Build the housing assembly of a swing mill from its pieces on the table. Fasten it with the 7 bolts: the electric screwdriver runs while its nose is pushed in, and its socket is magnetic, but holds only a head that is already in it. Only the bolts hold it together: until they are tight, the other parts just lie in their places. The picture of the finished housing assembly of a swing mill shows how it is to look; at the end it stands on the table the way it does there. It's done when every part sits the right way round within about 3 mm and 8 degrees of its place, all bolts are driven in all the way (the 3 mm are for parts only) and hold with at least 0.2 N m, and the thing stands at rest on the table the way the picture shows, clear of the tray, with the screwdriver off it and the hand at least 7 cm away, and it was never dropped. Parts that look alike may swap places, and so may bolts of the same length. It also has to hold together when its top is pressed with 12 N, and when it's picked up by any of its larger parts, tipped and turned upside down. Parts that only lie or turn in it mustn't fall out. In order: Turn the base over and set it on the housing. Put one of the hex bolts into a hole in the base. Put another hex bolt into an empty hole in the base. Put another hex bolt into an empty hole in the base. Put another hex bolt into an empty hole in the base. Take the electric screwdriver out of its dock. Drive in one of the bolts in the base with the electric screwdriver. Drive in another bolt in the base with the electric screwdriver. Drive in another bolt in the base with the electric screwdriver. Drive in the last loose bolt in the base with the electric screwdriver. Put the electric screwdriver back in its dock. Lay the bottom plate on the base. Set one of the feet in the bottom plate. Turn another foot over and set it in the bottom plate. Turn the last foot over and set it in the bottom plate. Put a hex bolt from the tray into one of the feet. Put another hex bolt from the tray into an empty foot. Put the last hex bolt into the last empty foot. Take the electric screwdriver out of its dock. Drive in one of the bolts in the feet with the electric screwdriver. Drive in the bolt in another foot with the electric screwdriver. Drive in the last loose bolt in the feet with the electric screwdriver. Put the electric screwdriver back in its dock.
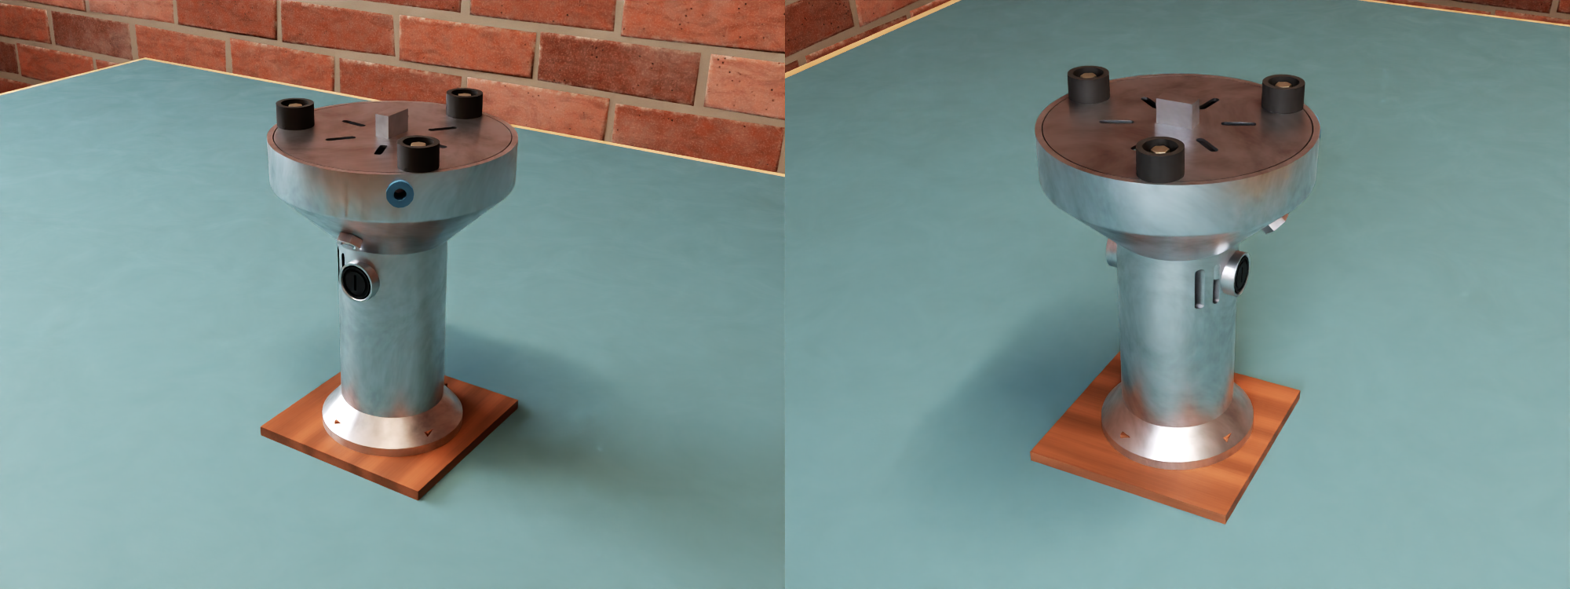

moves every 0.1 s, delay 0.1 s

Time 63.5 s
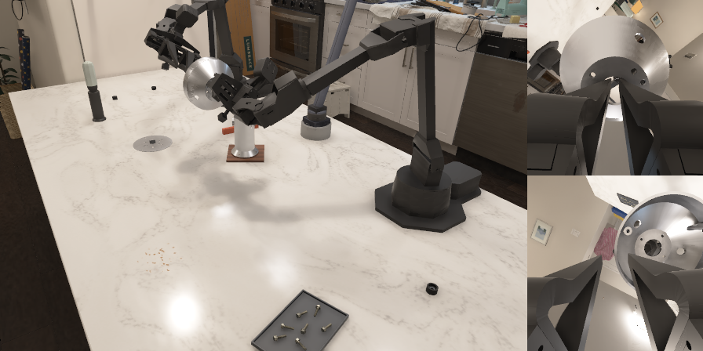C530 R453566506532523408575553540026 L473576500449499586438431463008

R510493480
R509493483
R507491487
R506491491
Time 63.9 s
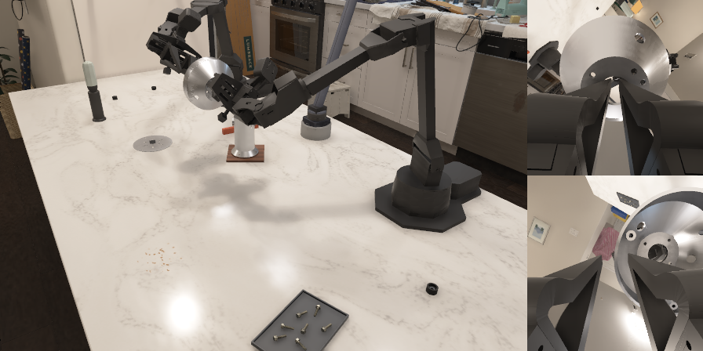C530 R455567500533524409574554540026 L473576500449499586438431463008

R504489494
hold
hold
hold
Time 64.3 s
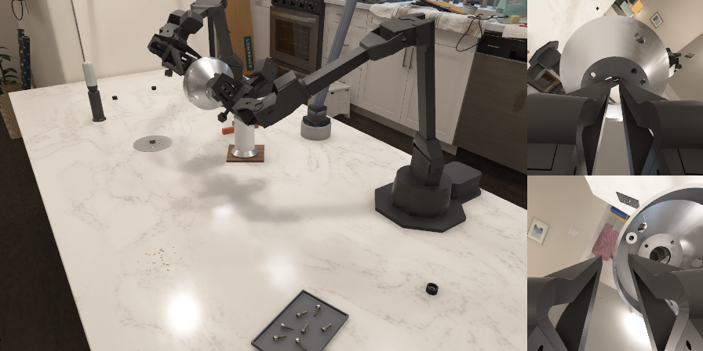C530 R456568498533524409574554541026 L473576500449499586438431463008

R501488499497500500474
hold
hold
R501489499
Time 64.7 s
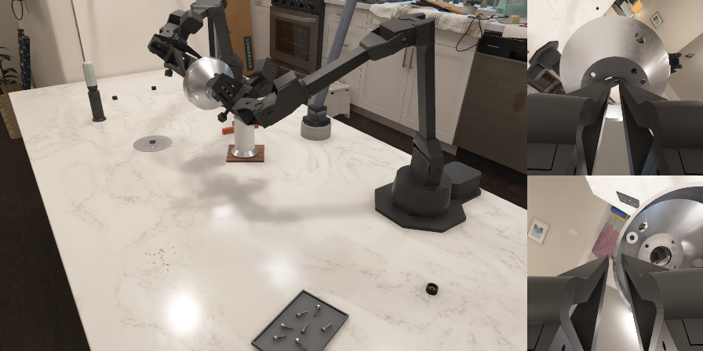C530 R456568498533523409574554540008 L473576500449499586438431463008

hold
hold
hold
hold
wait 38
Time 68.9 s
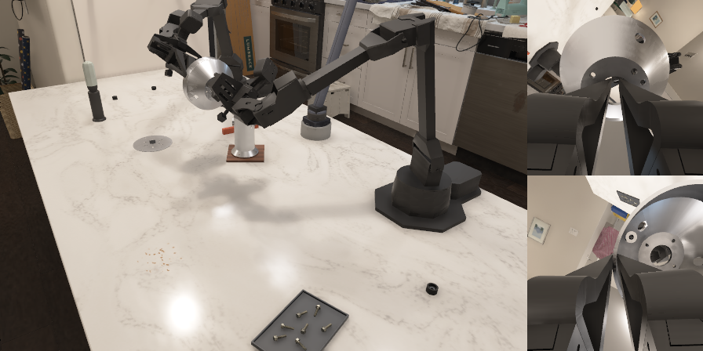C530 R456567498533523408574553540004 L472576499449499586439430463008

hold
hold
hold
hold
hold
hold
hold
hold
hold
hold
hold
R501490500
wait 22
L500489502502500502495
R502484502497500501500 L501487501501500502500
R502477504496500500500 L502486500501500503500
R503474505 L507484496500500504500
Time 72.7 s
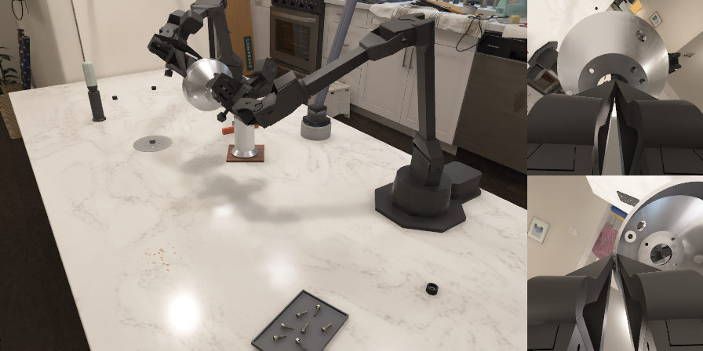C530 R456567498533523408574554540004 L472576499449499586438431463000

L512482491499500505500
R502470508495500500500 L516481486
R501465512494500500500 L517480484
R500461517493499501500 L515480485
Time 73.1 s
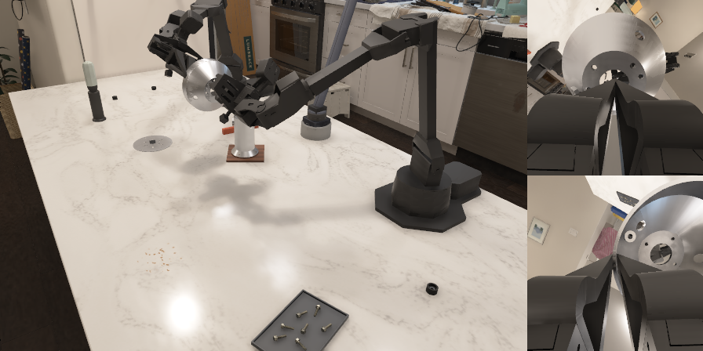C530 R456568498533523409574554540004 L474576497449499586438430463000

R499456521492499503500 L514482487500500505506
R501447523489496511500 L514479486499500506500
R506442522487492521500 L516474482498499506507
R513444523487487530500 L519474472490496504500
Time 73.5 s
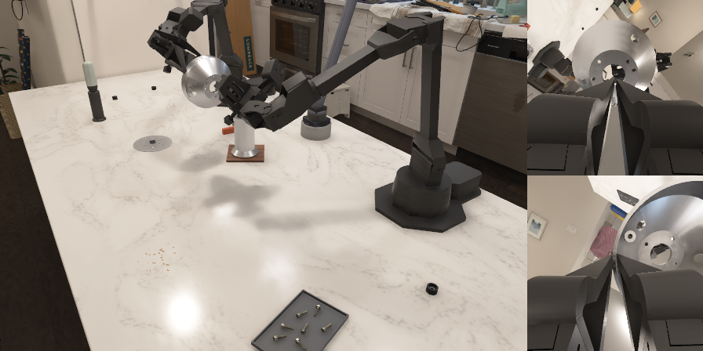C530 R456565501534523409569559541004 L477575493449499586439430463004

R520448523487483536500 L522477460481493501504
R524453525487481539500 L523484448471489497500
R527460526488480540500 L524492439464486494503
R528467526490479541500 L525500435461484491500
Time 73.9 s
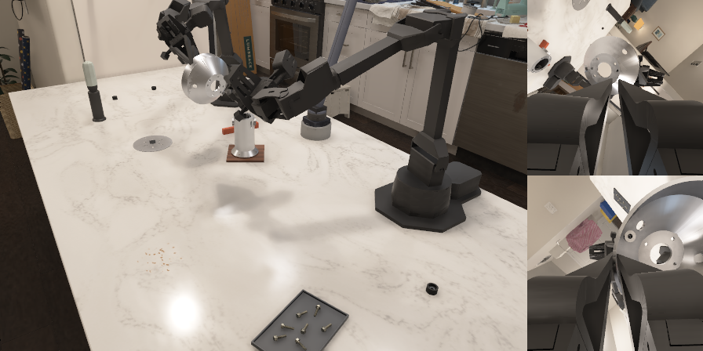C530 R460562506540532414535581546004 L483573481444517581438426473008

R527472526491478540500 L526505434459483490500
R527475526491477540500 L527511433459482488500
R526478525491476540500 L529516432459482487504
R525480525491475539500 L529519431459481487500
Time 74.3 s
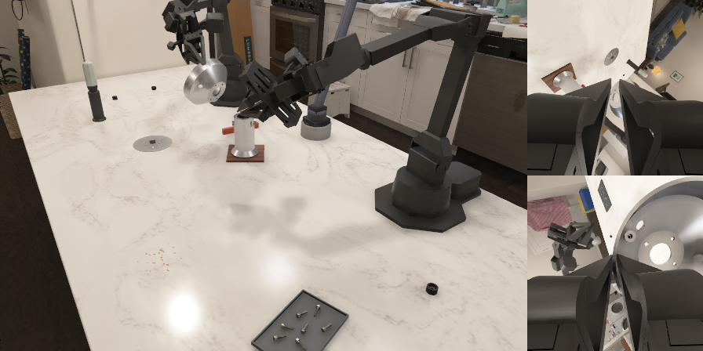C530 R467564511544548424486587547004 L490580462439557556428431492012

R524482524492474539500 L529520431459482488503
R523490521494474537500 L530521432460483488500
R522501517497473537500 L531520432460484489500
R521504515498472536500 L531519433460486489500
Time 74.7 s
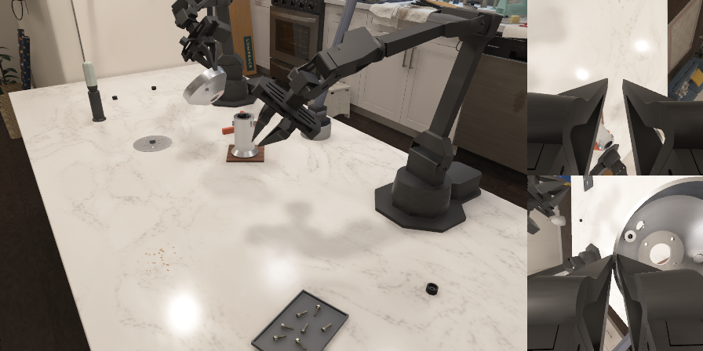C530 R474570517541565436441573536004 L499590440445582515417444504015

R520506514499471536500 L531519434461489489500
R519510513500470535500 L531524435463492488500
R518512513501470534500 L530531435465495486505
R518512514502470534500 L529535435467497485500
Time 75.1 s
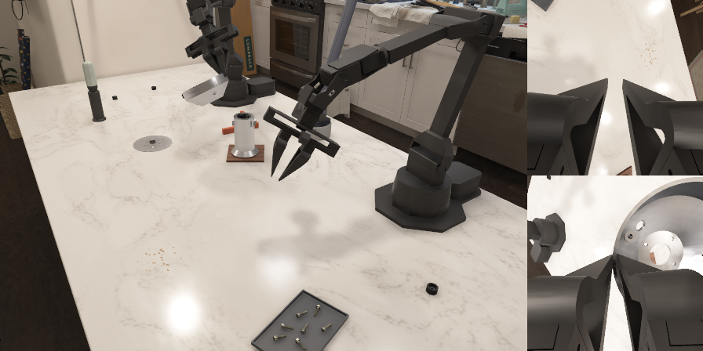C530 R479576521531580449411543513004 L509599420458587474409460512015

R517512514503470533500 L529540435469499485500
R516514513504472530500 L528538437472502485497
R515517511506476525500 L527536439475504486500
R512516509505483517500 L526537441480505486500
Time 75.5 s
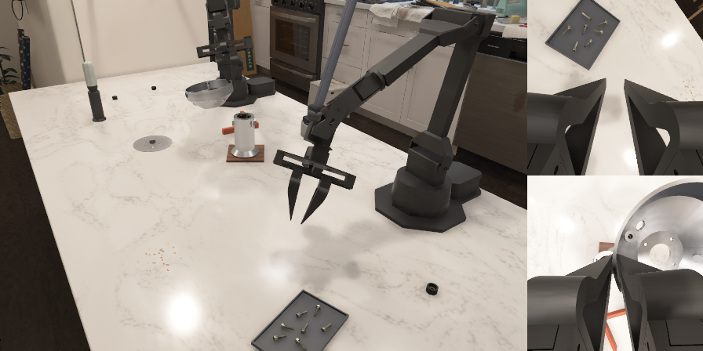C530 R484584526516591462402510484004 L518611400472579446404480520017

R508512506504490510500 L525539443485505486500
R504505504502495505500 L521539449491502488500
L516537458496499490500
L510529470500498493500
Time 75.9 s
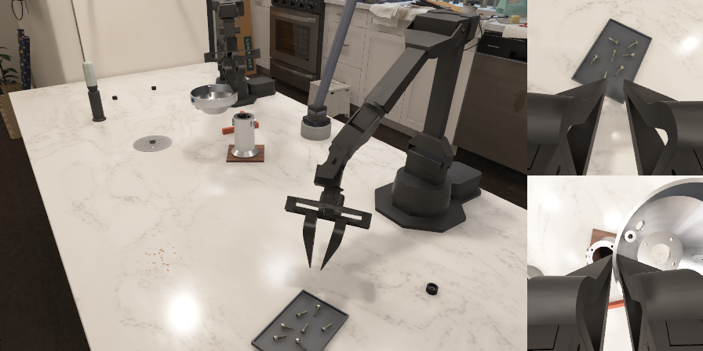C530 R487589528509595469404501474004 L525623383481574435403497524017

L503517480
L499507488
hold
L497497495499500501500
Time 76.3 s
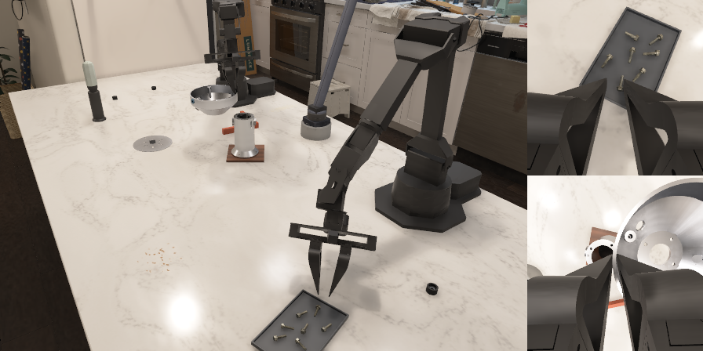C530 R486590528509595470404500474004 L528630378487575436403502523017

hold
hold
hold
L497496496
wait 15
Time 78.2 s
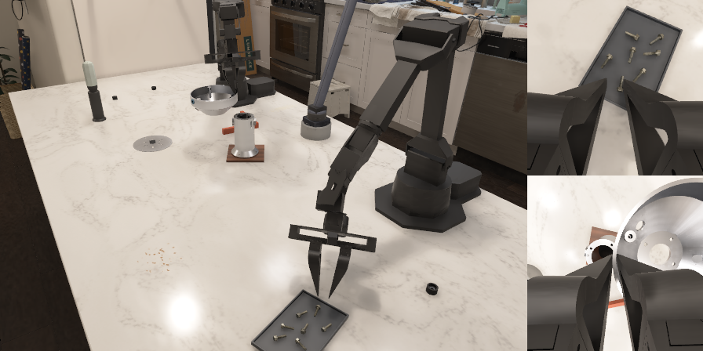C530 R486590528509595470404500473004 L527631378487575436403502523017

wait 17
R502488501497499500500
R505478503495500500500
R513474506493501499500
R523474509
R532474512492501499500
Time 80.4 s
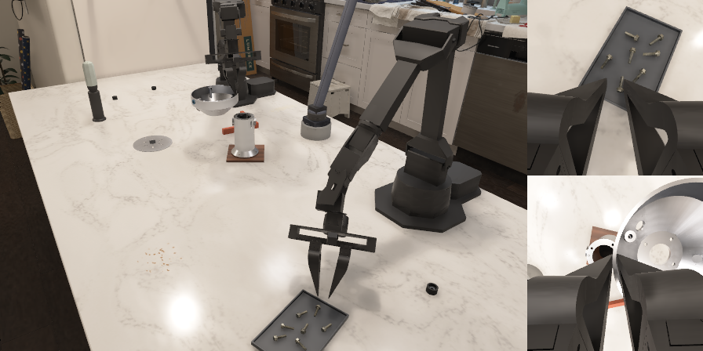C530 R487590528508595470403500474004 L527631378487575436403502523017

R537475515492501500500
R537478515492501500500
R535480515
R529481513
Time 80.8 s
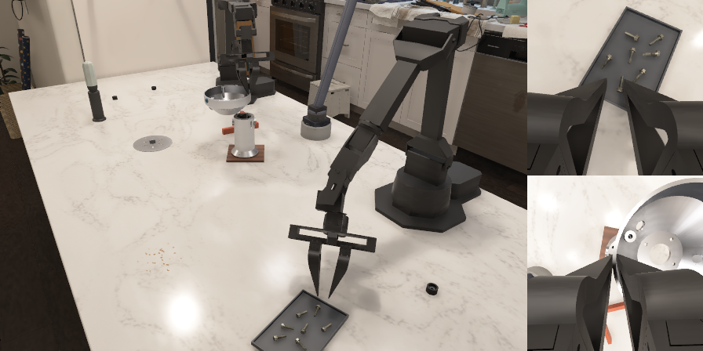C530 R497591531507595469403500476004 L527631378487575436403502523017

R523482511
R517482508
R512482506
R507481504
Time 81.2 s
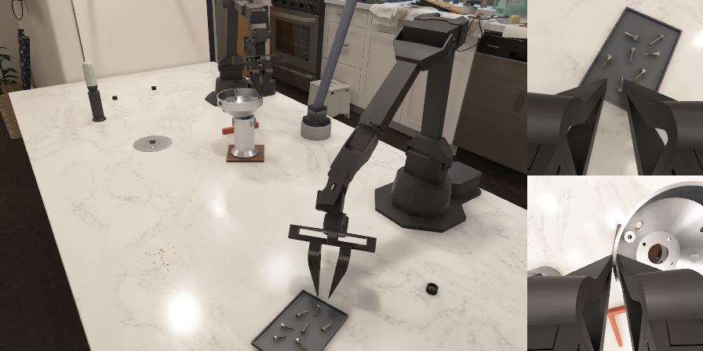C530 R506593534507595468403499476004 L527630378487575436403502523017

hold
R501477502
hold
hold
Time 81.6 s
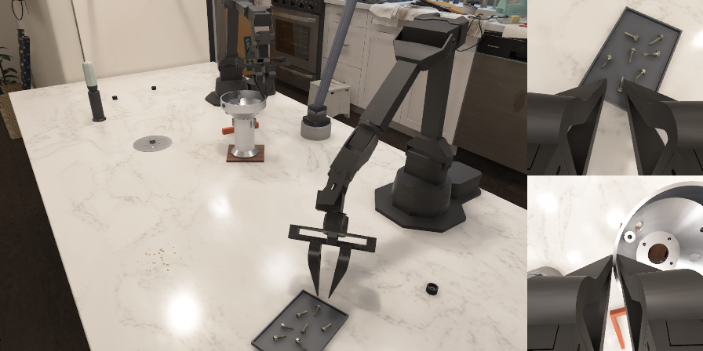C530 R507595535507594468403499476004 L527630378487575436403502523017

hold
hold
hold
hold
hold
hold
hold
hold
hold
hold
hold
hold
hold
hold
hold
hold
hold
hold
hold
hold
hold
hold
hold
hold
hold
hold
hold
hold
hold
R500475502494500498500
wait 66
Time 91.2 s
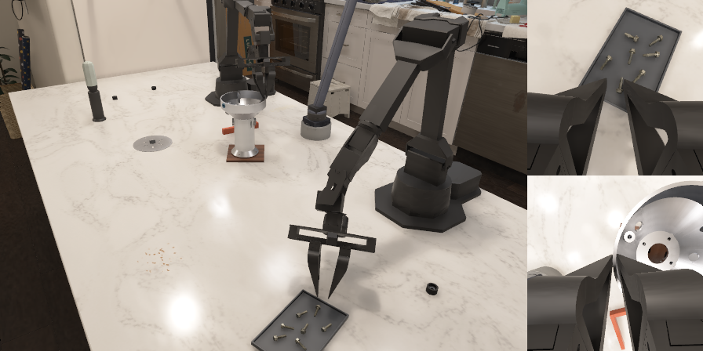C530 R507595535507594467403499476004 L527630378487575435403502523017

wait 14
R500479500
R500482499495500498500
R500483499
R500483499
hold
hold
R500484500496500499500
R500486500
R500487500497500499500
hold
hold
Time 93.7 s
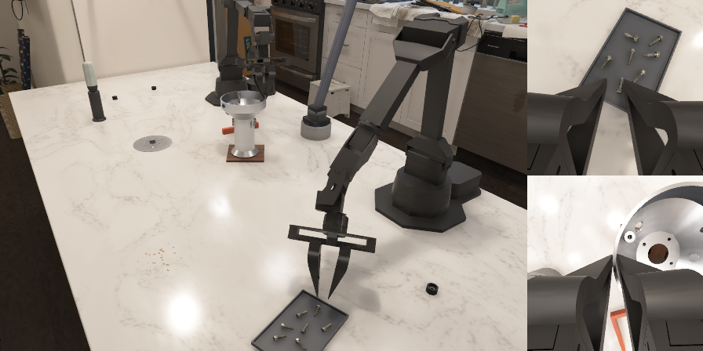C530 R507595535507594467403499477004 L527630378487575435403502523017

hold
hold
hold
R500487500
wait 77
R500486500497499499515
R500485500496500499511
R500483499
R500480499
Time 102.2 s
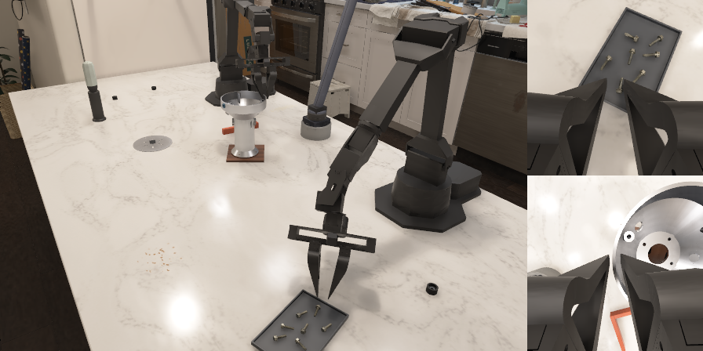C530 R507595535507594467403499476015 L527631378487575435403502523017

R500475499
R500467499
R499457500495500498503
R499446502492500497500
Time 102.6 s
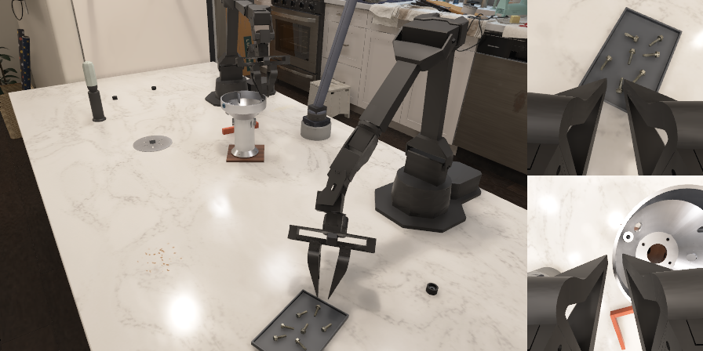C530 R507593535507594467403499476015 L527631378487575435403502523017

R498437503489500496506
R497428504486500496500
R495424505484501495506
R493423506483501495500
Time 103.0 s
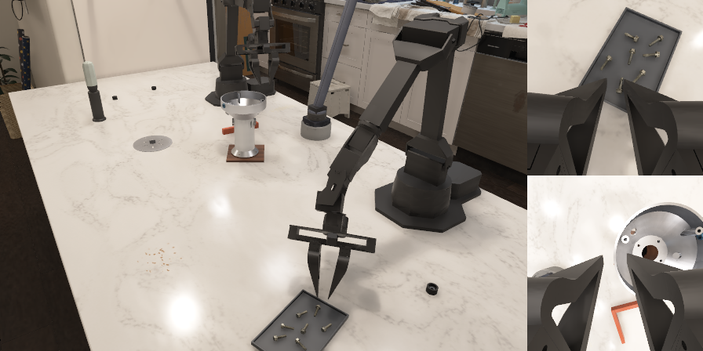C530 R507583535509593463403500476024 L527631378487575435403502523017

R489425508483501495506
R485426511483501494500
R480433513484497493506
R476444516486487491500
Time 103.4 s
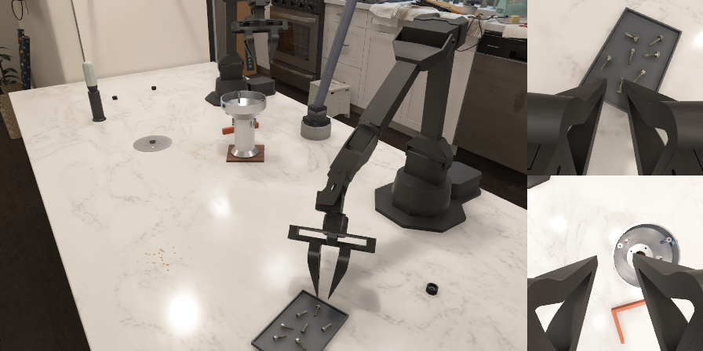C530 R505568536511587453403500477036 L527631378487575435403502523017

R472460518487477489506
R471477519487469487500
R471490518484466484505
R473498516480467481500
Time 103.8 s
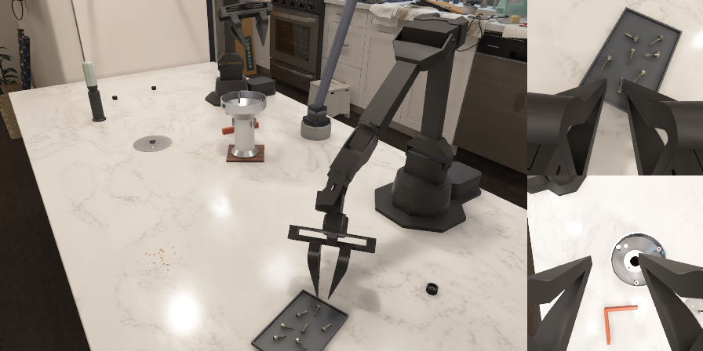C530 R497559540534579449413506451052 L527631378487575435403502523017

R475504514476472478506
R478508512472479476500
R479511510469486475506
R481514509466495476500
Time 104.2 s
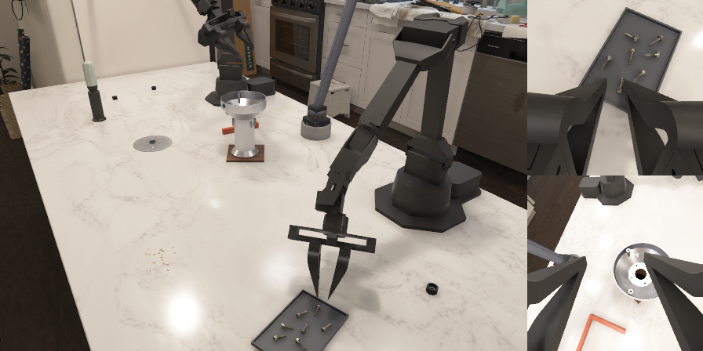C530 R490566543567557451437508423063 L527631378487575435403502523017

R481518507465503478500
R481527505466511482500
R481534503469518487500
R483539502474522492500
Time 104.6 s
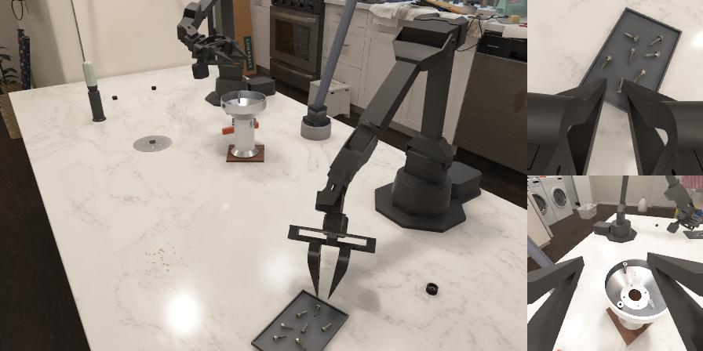C530 R486573545576524440439495421064 L527631378487575435403502523017

R484544502482523496500
R486545503493518498500
R489547503503513497500
R491548501510507496500
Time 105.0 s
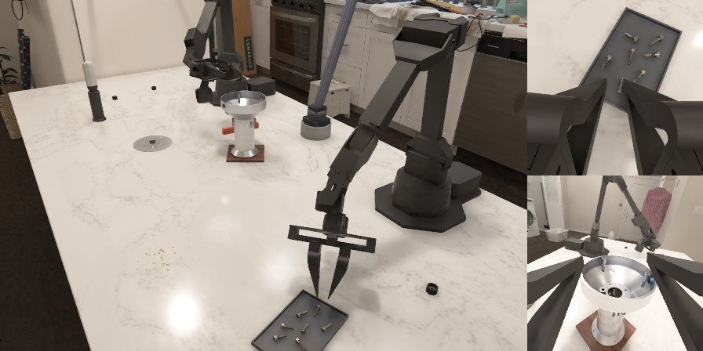C530 R481586545562503422424480439064 L527631378487575435403502523017

R493550500512504495500
R495552499513502496500
R497551497512502496500
R500546494511500497500
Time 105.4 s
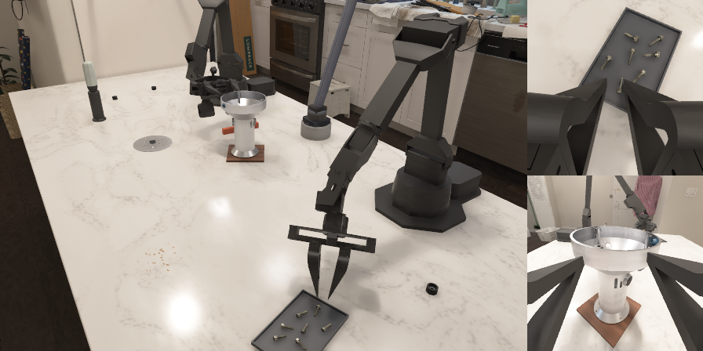C530 R479604546558511419420492441064 L527631378487575435403502523017

R502539493509500497500
R503526492505499498500
R502514493502499499500
hold
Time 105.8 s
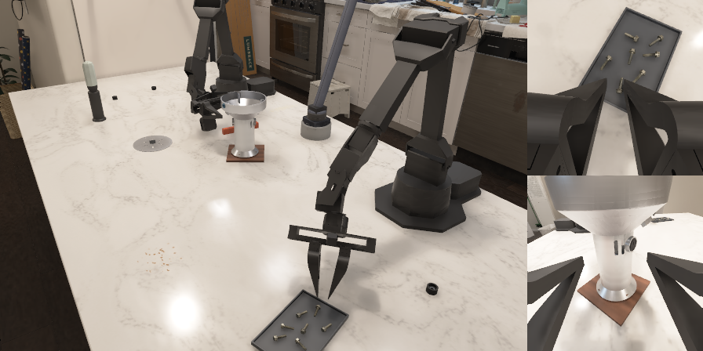C530 R480616545558517421419500441064 L527631378487575435403502523017

hold
hold
hold
hold
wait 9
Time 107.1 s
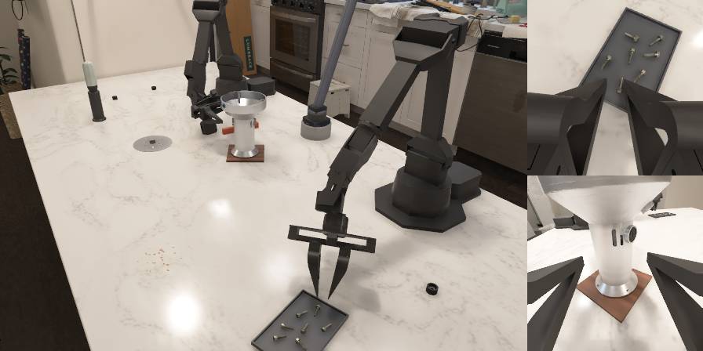C530 R480618544559518421420501441064 L527631378487575436403502523017

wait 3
R504496494
R507497490
R513498483
R517499478
R519500476
